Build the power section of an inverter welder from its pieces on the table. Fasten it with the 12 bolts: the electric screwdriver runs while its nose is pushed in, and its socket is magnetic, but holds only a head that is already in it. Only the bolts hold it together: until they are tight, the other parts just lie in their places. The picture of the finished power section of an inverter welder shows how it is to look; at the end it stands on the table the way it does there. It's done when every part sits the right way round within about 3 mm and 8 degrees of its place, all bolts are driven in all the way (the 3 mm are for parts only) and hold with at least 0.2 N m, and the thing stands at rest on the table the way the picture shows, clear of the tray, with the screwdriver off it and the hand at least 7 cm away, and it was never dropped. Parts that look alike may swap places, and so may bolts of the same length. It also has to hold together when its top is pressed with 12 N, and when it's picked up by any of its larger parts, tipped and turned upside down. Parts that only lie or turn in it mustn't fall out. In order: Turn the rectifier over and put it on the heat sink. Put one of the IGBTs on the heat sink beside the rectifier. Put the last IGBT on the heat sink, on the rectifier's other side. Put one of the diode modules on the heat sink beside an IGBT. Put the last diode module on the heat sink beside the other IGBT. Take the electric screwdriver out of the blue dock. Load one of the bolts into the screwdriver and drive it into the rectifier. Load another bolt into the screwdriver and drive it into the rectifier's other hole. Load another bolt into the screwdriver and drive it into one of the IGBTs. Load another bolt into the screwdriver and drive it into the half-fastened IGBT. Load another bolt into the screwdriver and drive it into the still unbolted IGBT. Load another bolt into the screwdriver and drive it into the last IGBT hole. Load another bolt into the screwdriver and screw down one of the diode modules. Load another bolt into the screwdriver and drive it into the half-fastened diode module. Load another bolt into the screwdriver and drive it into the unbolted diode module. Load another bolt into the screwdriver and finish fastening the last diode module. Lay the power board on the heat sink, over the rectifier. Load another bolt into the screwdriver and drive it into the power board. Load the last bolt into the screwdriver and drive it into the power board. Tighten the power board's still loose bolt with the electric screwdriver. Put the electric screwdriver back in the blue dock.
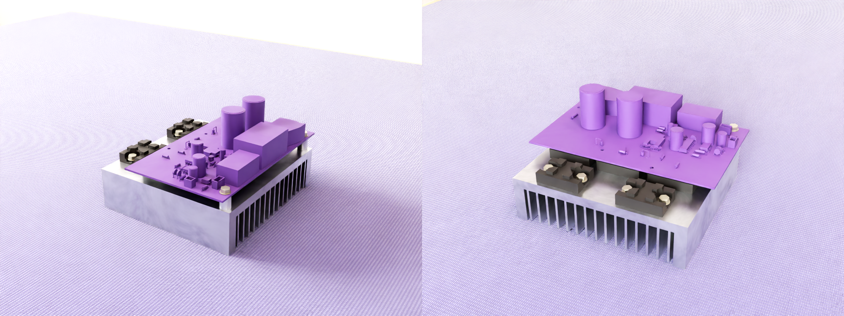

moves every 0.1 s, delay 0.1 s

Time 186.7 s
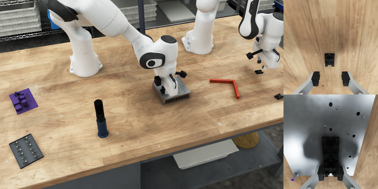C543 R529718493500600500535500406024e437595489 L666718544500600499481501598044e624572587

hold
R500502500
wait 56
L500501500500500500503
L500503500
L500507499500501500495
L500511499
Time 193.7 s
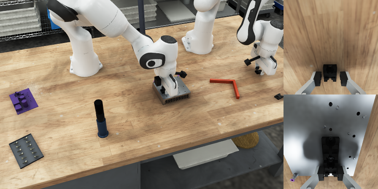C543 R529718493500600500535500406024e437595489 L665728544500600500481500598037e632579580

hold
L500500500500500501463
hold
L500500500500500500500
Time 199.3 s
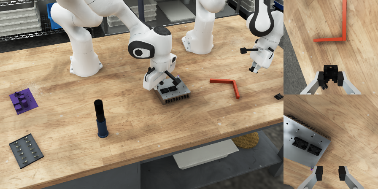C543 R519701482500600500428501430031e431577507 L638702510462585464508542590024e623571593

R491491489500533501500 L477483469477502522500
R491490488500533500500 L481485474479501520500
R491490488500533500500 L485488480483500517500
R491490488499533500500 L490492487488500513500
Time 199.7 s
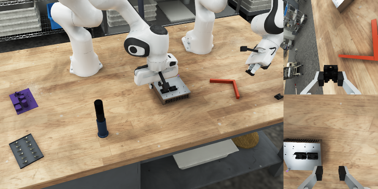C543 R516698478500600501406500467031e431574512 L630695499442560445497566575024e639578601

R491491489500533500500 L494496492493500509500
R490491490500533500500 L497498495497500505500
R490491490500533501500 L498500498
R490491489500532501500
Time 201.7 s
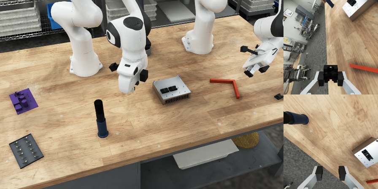C543 R491680455500600500541500591031e434566538 L627693495434544439488574567024e649586604

R454501494e504499518
R452501495
R453500497
R456502497
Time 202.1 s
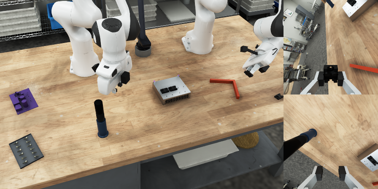C543 R473680453500600500545500589031e435565545 L627693495434544439487574567024e649586605

R462505497
R470508498
R479509499
R489508499
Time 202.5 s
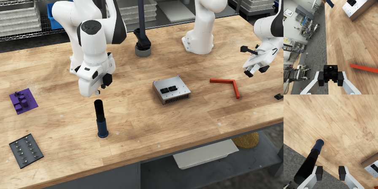C543 R455682451500600500545500589031e434565546 L627693495434544439488574567024e649586604

R496507499
R499505500
hold
hold
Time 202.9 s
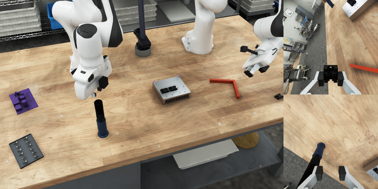C543 R453685451500600500545500589031e433565545 L627693495434544439488574567024e649586604

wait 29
L499500500
L496500501502500498500
L490502501504499496500
L482504501509499493500
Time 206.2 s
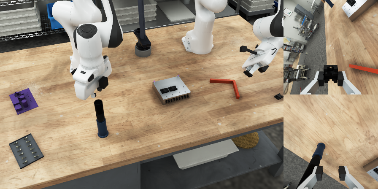C543 R453685451500600500545500589031e433565545 L625693495436548440489572569024e647584603

L474506501513498491500
L465506502517497487500
L459508503519496485500
L453509504520496485500
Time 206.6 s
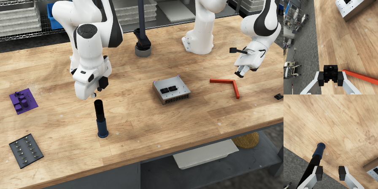C543 R454685451500600500545500589031e433565545 L611696496448569451496556583024e632575593

L452510505520495486500
L454509504518494487500
L457507502516494488500
L461506501513494489500
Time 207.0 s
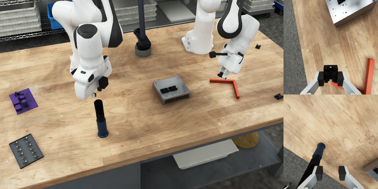C543 R454684451500600500545500589031e433565545 L592700498466588469496532595024e607569582

R500500500 L465505501511494491500
L467505501510494493500
L467505501510494493500
L465505502509493493500e482501495
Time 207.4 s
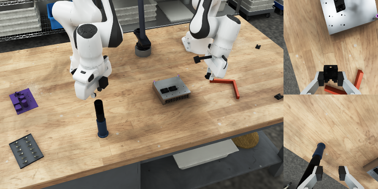C543 R453684451500600500545500589031e433565545 L578701498479596481490517598024e596568579

L464505503508492493500
L469504503507493495500
L478504503505496497500
L483504502504497498500e493502495
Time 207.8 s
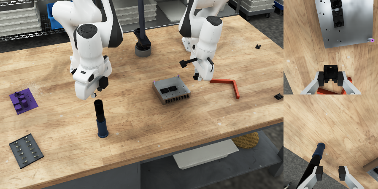C543 R454684451500600500545500589031e433565545 L566703499489599489481509598024e591569577

L485504503503497498500
L485503503503496497500
L486503503503496497500e490502498
L485503502503497498500
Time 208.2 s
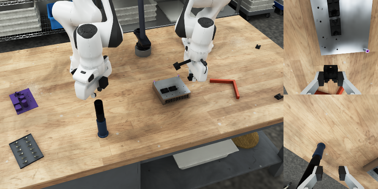C543 R454684451500600500545500589031e433565545 L561704500492599493476505597024e589569576

L486504502503497498500e478502500
L487505501503496498500e473503500
L486506501502496497500e472504501
L487506501502496496500e474505500
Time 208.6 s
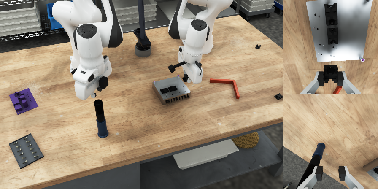C543 R454684451500600500545500589031e433565545 L554707501495600497471501596024e578571575

L488507501502497497500e476506500
L488509501502497498500
L490510500501497498500e479507497
L495510500
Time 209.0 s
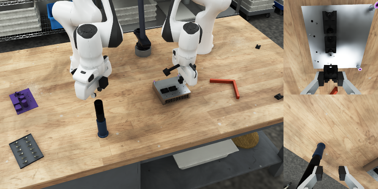C543 R454685451500600500545500589031e433565545 L550710501499600500466499594024e569574574

L498507500
L500503500500500500500
hold
L500500500
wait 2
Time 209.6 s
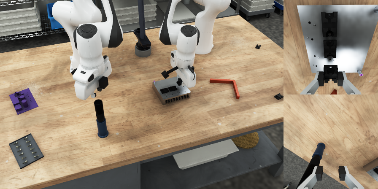C543 R454685451500600500545500589031e433565545 L549712501499600500466500594024e567575573

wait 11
L500502500e495502501
L500503500
L501506500
L501508500e491505497
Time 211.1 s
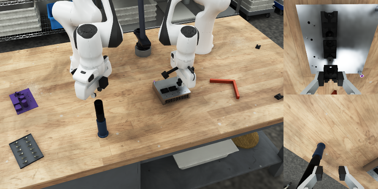C543 R454684451500600500545500589031e433565545 L549713501499600500466500594024e566575573

L500509500
L499508500e489506498
L501507499
L500505500
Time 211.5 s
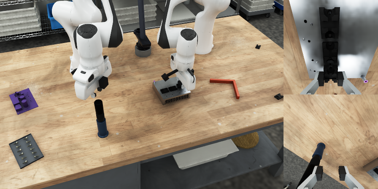C543 R454685451500600500545500589031e433565545 L549716501499600500466499594024e562577572

L501503499
L500503500
L501503500
L500502501
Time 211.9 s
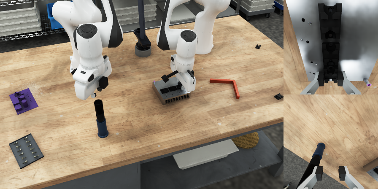C543 R454684451500600500545500589031e433565545 L550718501499600500466500594024e561578571

L500502500
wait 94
L500502500500500500515
L500502500500500500507
hold
hold
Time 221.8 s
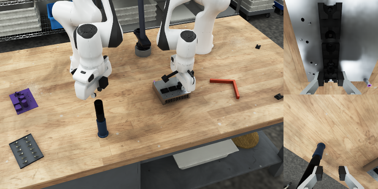C543 R454684451500600500545500589031e433565545 L550718501499600500466500594031e561579571

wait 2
L500499500
L500497500
L500494500
L501491500
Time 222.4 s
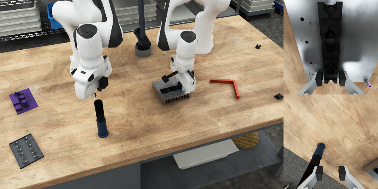C543 R454685451500600500545500589031e433565545 L550718501499600500466500594031e561578571

L503488500500501500500
L508486499500503500500
L515487499500505500504
L523491500500507500500
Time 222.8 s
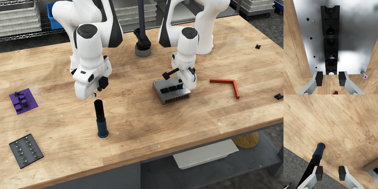C543 R454685451500600500545500589031e433565545 L552713500499600500468500595031e566575574

L530495500500509500508
L537498499500511500500
L542500498500513500509e512498496
L546501497500514500500
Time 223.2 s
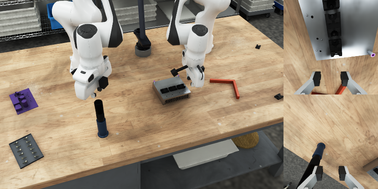C543 R454685451500600500545500589031e433565545 L565711500499600500483500598046e572573574

L548502497500515499507
L551502496500515499500
L551502497500516500500
L553501497500515500500
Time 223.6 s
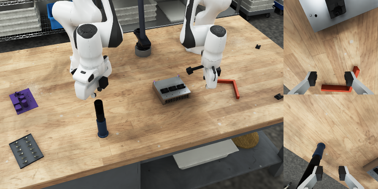C543 R454684451500600500545500589031e433565545 L586711499499600500505500600055e579573571

L552500497500515499500
L552500496500515499500
L551500495500516500504
L550501495500516500500
